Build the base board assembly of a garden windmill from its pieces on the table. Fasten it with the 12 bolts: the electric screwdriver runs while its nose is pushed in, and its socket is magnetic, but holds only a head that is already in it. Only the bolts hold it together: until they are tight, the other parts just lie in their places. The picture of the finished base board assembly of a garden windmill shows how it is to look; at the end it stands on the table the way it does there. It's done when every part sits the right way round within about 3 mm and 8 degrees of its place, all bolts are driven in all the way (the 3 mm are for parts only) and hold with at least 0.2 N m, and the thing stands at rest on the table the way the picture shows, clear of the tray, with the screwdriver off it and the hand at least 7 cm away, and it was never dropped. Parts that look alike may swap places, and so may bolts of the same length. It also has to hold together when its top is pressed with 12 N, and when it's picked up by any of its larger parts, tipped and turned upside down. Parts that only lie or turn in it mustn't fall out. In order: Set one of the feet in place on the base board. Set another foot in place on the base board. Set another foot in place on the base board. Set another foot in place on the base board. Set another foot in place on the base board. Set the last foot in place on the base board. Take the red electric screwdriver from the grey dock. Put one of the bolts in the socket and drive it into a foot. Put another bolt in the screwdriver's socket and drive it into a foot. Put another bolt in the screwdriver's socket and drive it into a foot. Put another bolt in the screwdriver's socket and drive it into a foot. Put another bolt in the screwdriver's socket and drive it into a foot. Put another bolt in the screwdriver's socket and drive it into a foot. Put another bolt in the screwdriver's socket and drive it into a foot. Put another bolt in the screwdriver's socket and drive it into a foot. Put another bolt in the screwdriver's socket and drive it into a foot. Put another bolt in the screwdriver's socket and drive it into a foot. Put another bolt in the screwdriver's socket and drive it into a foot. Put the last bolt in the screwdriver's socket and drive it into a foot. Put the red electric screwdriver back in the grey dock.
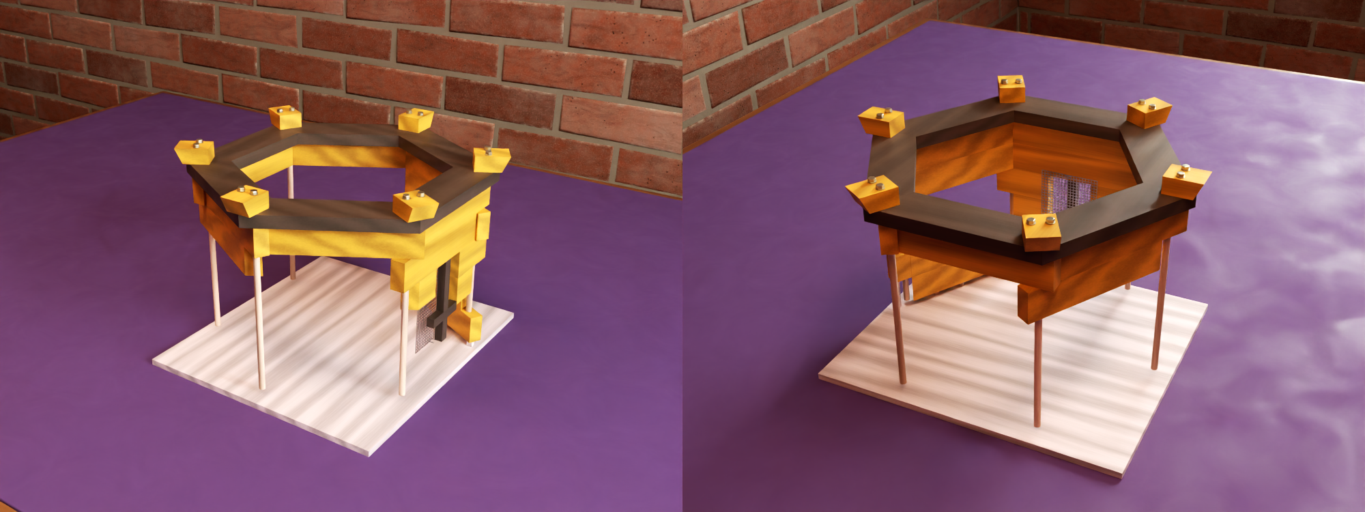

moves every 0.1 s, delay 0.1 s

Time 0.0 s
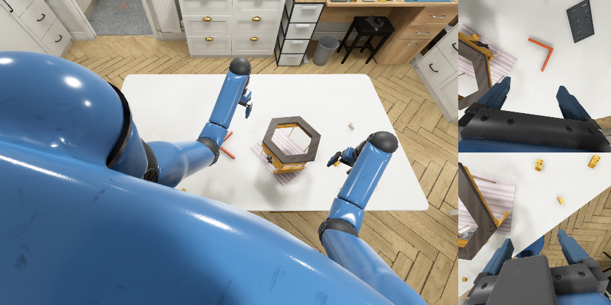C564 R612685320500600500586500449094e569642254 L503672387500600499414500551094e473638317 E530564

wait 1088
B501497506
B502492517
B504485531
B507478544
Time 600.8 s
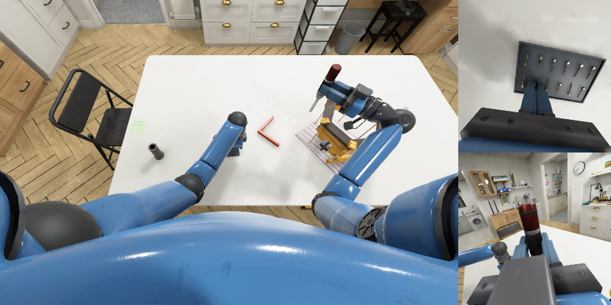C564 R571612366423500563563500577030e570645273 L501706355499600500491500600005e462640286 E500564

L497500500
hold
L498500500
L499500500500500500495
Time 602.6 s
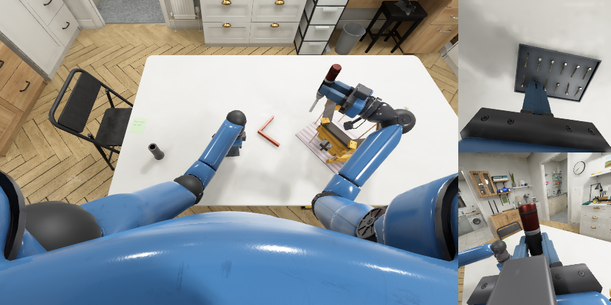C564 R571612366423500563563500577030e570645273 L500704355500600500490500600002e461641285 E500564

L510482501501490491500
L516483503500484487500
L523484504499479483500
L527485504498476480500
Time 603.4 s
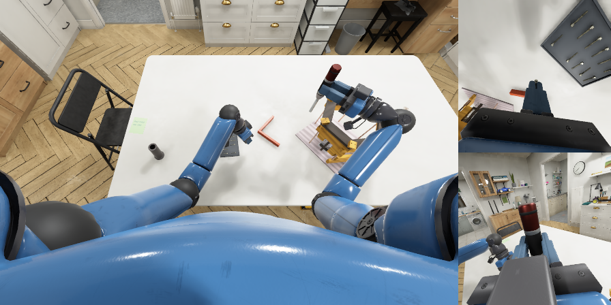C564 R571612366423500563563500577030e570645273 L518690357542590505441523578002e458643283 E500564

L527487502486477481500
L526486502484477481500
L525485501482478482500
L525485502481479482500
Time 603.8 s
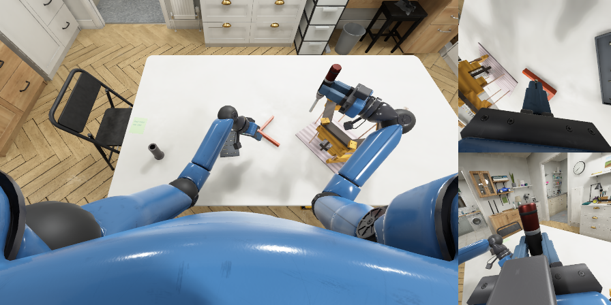C564 R571612366423500563563500577030e569645273 L530684358565576505430556545002e457643283 E500564

L525486502480480483500
L525486502478481484500
L524486503477482484500
L522486503476483484500
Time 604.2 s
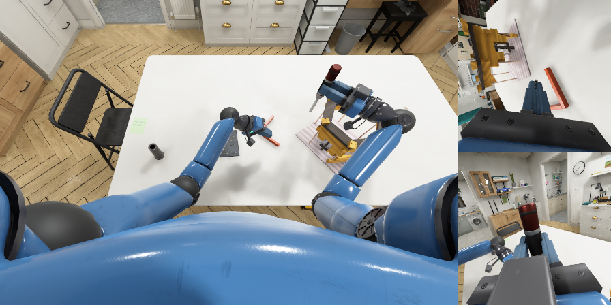C564 R571612366423500563563500577030e570645273 L540679359578562506438578508002e458642284 E500564

L521486502475484485500
L521486503474485485500
L521486503474485486500
L521486503473486486500
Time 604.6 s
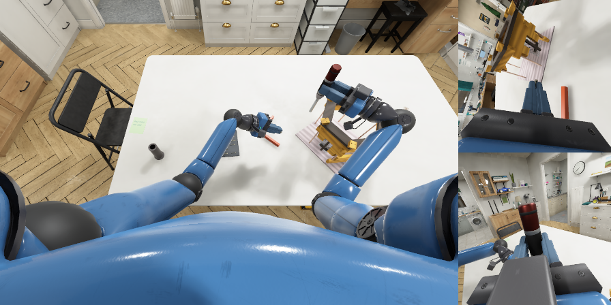C564 R571612366423500563563500577030e570645273 L550673361589544506461584462002e460640286 E500564

L521486503473487486500
L521486503472488487500
L520487503471489487500
L519487504471490487500
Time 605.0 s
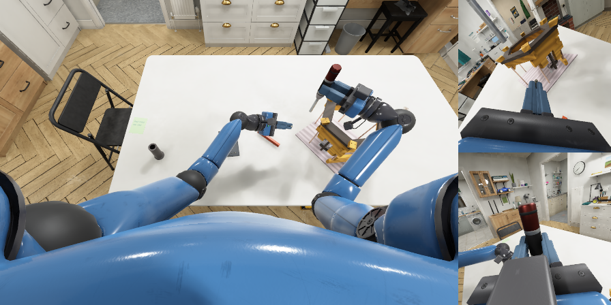C564 R571612366423500563563500577030e569645273 L561666363596527510491561421002e464638288 E500564

L519487504471490488500
L518487503472491489500
L518487502474492489500
L514487503479493491500
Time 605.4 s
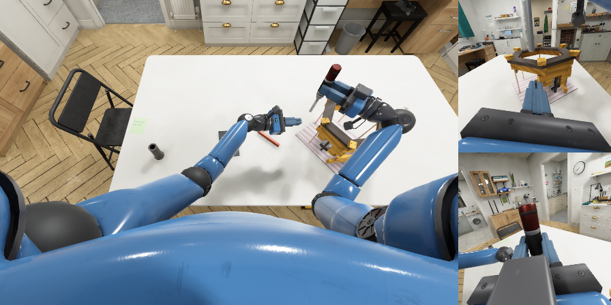C564 R571612366423500563563500577030e569645273 L569661364598515515511521403002e468636290 E500564

L510487502486496494500
L505489501492498496500
L502492500
L500495499
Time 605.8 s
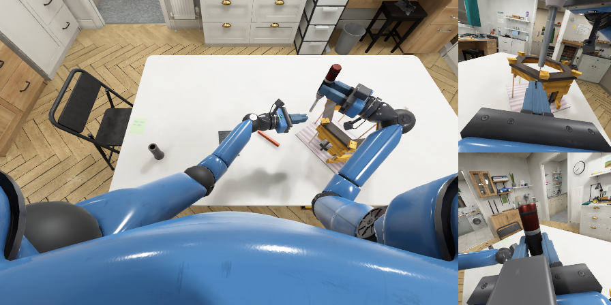C564 R571612366423500563563500577030e569645273 L573656365598510518518500402002e470635290 E500564

L500497499500500500500
L500499499
hold
hold
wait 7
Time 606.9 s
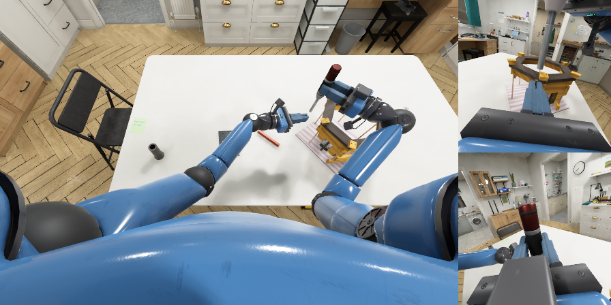C564 R571612366423500563563500577030e569645273 L573655365598510518518500402002e470635290 E500564

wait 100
L500497499
L500492499
L500489499
L499489499
L499492499
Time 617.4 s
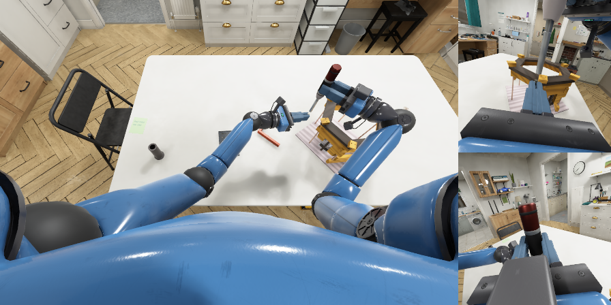C564 R571612366423500563563500577030e569645273 L573653365598510518518500402002e470636289 E500564

L500494499
L500496499
L500497499
L500497499
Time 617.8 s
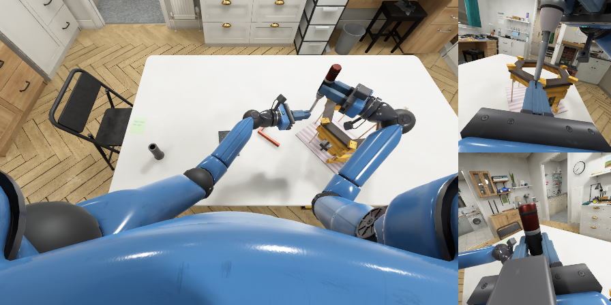C564 R571612366423500563563500577030e569645273 L573650365598510518518500402002e469636289 E500564

L500496500
L500496500
L500495500
L500494500
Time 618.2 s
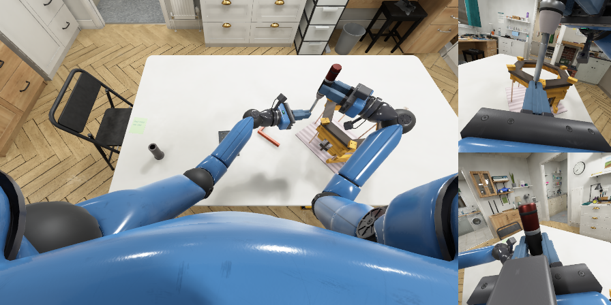C564 R571612366423500563563500577030e570645273 L573649365598510518518500402002e469636289 E500564

L500494500
L500494500
hold
L500495500
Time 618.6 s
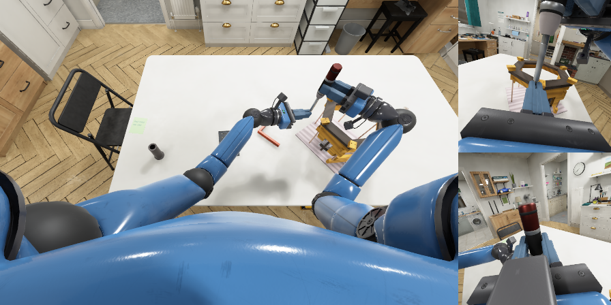C564 R571612366423500563563500577030e570645273 L573648365598511518518500402002e469636289 E500564

hold
hold
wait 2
L500499499
L500500499
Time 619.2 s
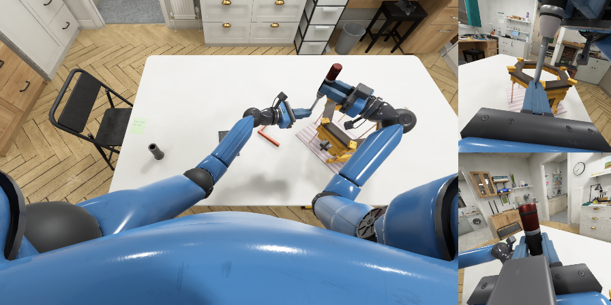C564 R571612366423500563563500577030e570645273 L573648365598510518518500402002e469636289 E500564

L499501499
hold
L499500500
hold
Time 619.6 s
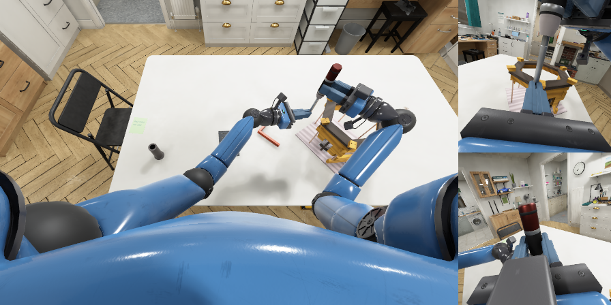C564 R571612366423500563563500577030e570645273 L573648365598510518518500402002e469636289 E500564

hold
hold
hold
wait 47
L500499499500500500514
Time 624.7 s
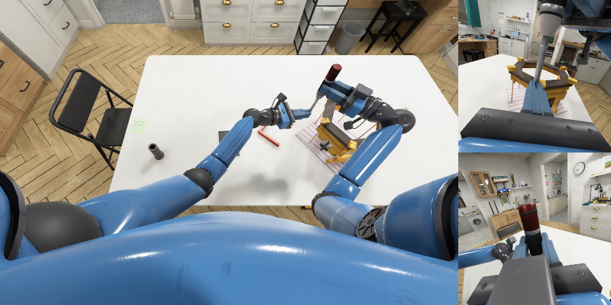C564 R571612366423500563563500577030e569645273 L573649365598510518518500402002e469636289 E500564

L500499499500500500508
hold
hold
hold
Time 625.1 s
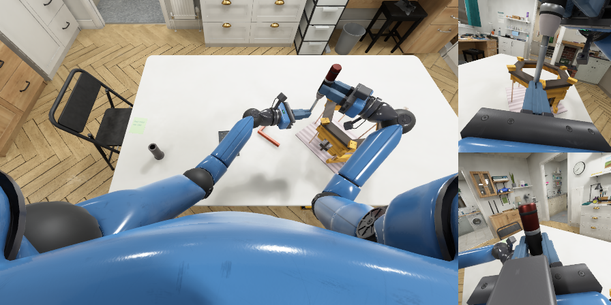C564 R571612366423500563563500577030e569645273 L573649365598510518518500402002e469636289 E500564

hold
hold
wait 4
L498499500
L496499499
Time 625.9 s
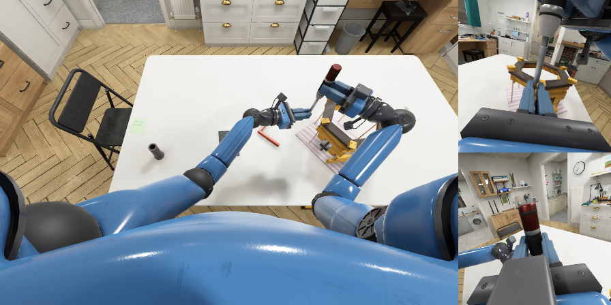C564 R571612366423500563563500577030e569645273 L573648365598510518518500402009e469636289 E500564

R504499499500501500500 L492499498
R509499498500503500500 L488500497
R518497498501505500500 L482503497500500503500
R526496498501506500500 L477508496499500508500
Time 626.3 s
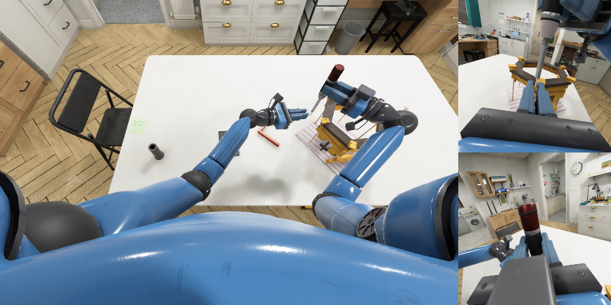C564 R574612366425500566566500575030e570645273 L569649364598511518518500402009e467638287 E500564

R532496498500507501500 L471515497498500514500
R533498498500508501500 L464523498497501520500
R527502499501507500500 L459528499495501525500
R518505499501505500500 L455530500495501528500
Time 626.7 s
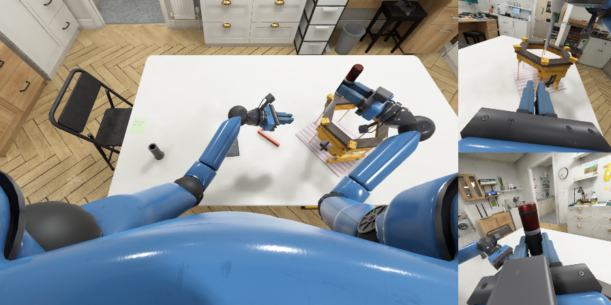C564 R586612365431500573573501569030e574644272 L557655363594530517518501402009e461641284 E500564

R509506499500503500500 L452532500495501530500
R503506499 L451533499495501531500
R500504500 L451532498495500531500
R499503500 L450531497495501530500
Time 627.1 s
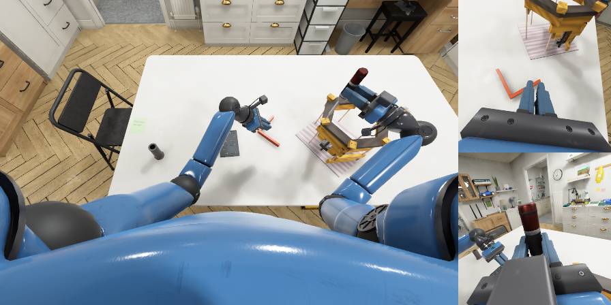C564 R591615365435500576576500565030e574645271 L534670363568572512516501401009e459642285 E500564

L450531496495501530500
L450531496495501530500
L451530496495501530500
L454528496495501528500
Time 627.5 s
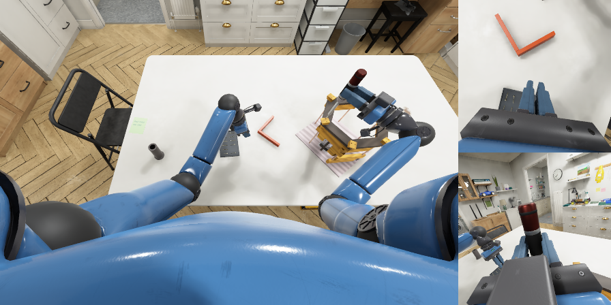C564 R591615365435500576576500565030e574645271 L514682362536593506515501401009e459641287 E500564

L464525496496501522500
L475520497497501516500
L486514498498501509500
R500499499 L494508499500501504500
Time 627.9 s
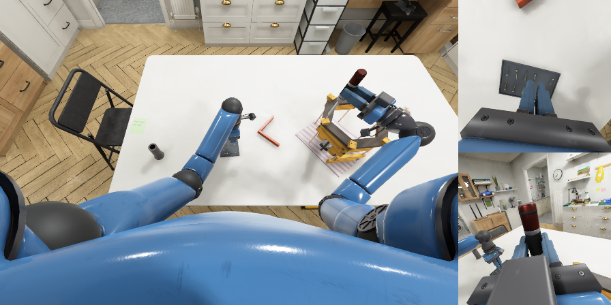C564 R591615365435500576576500565030e574645271 L497694360502600500514499401009e460639288 E500564

hold
L500501499
hold
hold
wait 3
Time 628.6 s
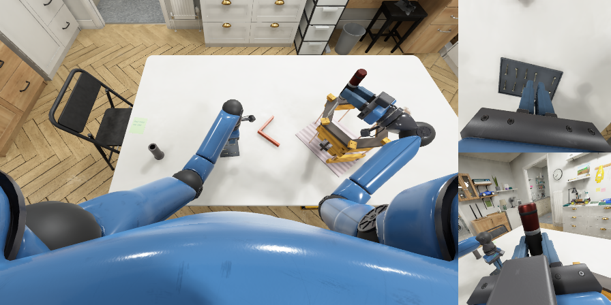C564 R591615365435500576576500565030e574645271 L497696360500600500514500401009e461639289 E500564

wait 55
L500500499
R500500500 L500503499
R499501500 L500507500499499500500
R499501500 L500512500
R500501500 L500515500
